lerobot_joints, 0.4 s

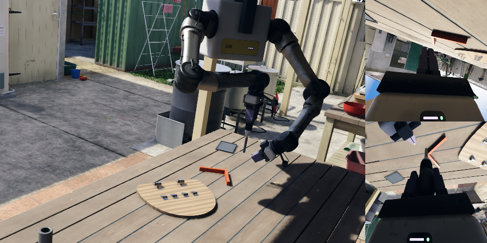R joints 56 25 -87 120 57 -95 58, 343 -40 309, 0 0 -100, 56 -83 0, 31. L joints 49 19 -101 69 114 -57 -96, 349 23 110, -55 -48 -68, 74 -65 -15, 2. Torso joints 570. Base. Camera 1803 -1072 801, -86 41 -30, 39 91 13
{"right_j1.pos": 55.7, "right_j2.pos": 25.4, "right_j3.pos": -87.1, "right_j4.pos": 120.1, "right_j5.pos": 57.5, "right_j6.pos": -94.8, "right_j7.pos": 58.3, "right_grip.pos": 33, "left_j1.pos": 48.6, "left_j2.pos": 19.3, "left_j3.pos": -101.2, "left_j4.pos": 69.3, "left_j5.pos": 113.7, "left_j6.pos": -57.3, "left_j7.pos": -96.2, "left_grip.pos": 2, "t1.pos": 570.4, "forward.pos": 0.0, "left.pos": 0.0, "turn_left.pos": 0.0}

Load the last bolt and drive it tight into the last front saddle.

{"right_j1.pos": 55.7, "right_j2.pos": 15.0, "right_j3.pos": -86.2, "right_j4.pos": 115.5, "right_j5.pos": 57.8, "right_j6.pos": -99.0, "right_j7.pos": 66.6, "right_grip.pos": 0, "left_j1.pos": 47.5, "left_j2.pos": 16.3, "left_j3.pos": -95.9, "left_j4.pos": 61.1, "left_j5.pos": 116.1, "left_j6.pos": -62.4, "left_j7.pos": -111.2, "left_grip.pos": 3, "t1.pos": 570.7, "forward.pos": 0.1, "left.pos": -0.2, "turn_left.pos": 0.0}
